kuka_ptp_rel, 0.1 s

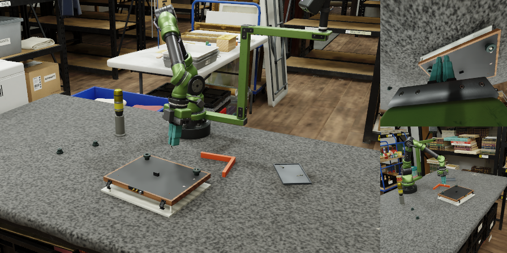R joints 29 22 58 117 -49 59 55, 360 114 117, 14 -6 -99, 38 92 0, 6. Camera 1615 794 731, -84 -41 -36, -44 90 1

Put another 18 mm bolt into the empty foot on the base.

PTP_REL {A1 3.08, A2 -1.78, A3 0.76, A4 1.98, A5 0.15, A6 -3.79, A7 -2.88}
GRIP(0.4)
